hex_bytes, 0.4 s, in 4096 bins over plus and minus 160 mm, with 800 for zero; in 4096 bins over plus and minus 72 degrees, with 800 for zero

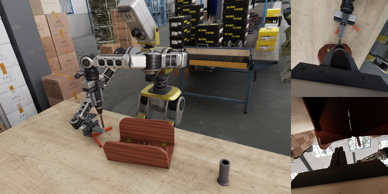R -300 616 897, 86 0 -52, 52 0 86, 2. L -283 424 886, 0 100 0, 51 0 86, 38. Base. Camera 1462, -4 43 90, 100 10 0

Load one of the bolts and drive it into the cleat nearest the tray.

7B180A86E800800800F37800800800800800800FFF800800800
